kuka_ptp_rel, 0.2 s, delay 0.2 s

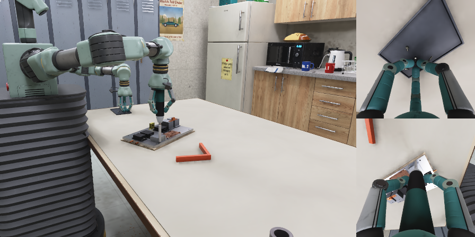R joints 115 65 -112 104 -110 105 41, 452 -381 162, 0 6 -100, -80 61 4, 26, tips 0 -22 145, 23 12 146, -10 9 144. L joints 74 43 -81 96 -137 109 95, 515 242 18, 0 0 -100, 21 98 0, 8, tips 0 12 147, 10 -6 146, -11 -6 146. Torso joints 272. Base. Camera -10 -1335 421, 48 83 -27, 87 -50 1

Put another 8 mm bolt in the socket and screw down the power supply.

R: GRIP(10.9)
L: PTP_REL {A1 0.00, A2 -0.02, A3 0.00, A4 -0.05, A5 0.01, A6 -0.01, A7 -0.03}
L: GRIP(0.0)
L: SET_thumb({thumb_x 0.0, thumb_y -4.0, thumb_z -1.6})
L: SET_index({index_x -4.7, index_y 1.9, index_z -2.4})
L: SET_middle({middle_x 4.8, middle_y 2.3, middle_z -2.6})
